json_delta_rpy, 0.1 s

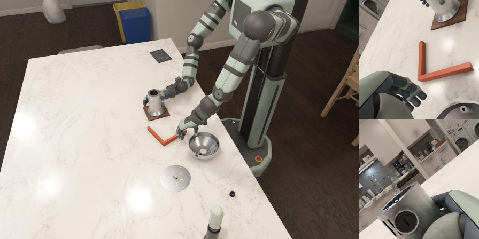R 578 76 835, 52 85 0, 85 -52 0, 81, tips 13 -10 104, 17 86 105, 3 85 105, -10 84 102. L 490 339 853, -11 7 -99, -85 50 13, 34, tips 13 -16 104, 18 -62 105, 3 -63 105, -10 -63 102. Base. Camera 733 978 1613, -22 -68 -70, -95 31 -1

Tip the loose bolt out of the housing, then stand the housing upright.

{"right": {"grip": 0.93, "thumb": {"thumb_x": 0.1, "thumb_y": 2.2, "thumb_z": 0.1}, "index": {"index_x": -0.1, "index_y": -2.5, "index_z": 0.1}, "middle": {"middle_x": 0.0, "middle_y": -1.4, "middle_z": 0.0}, "ring": {"ring_x": 0.0, "ring_y": -2.3, "ring_z": -0.1}}}
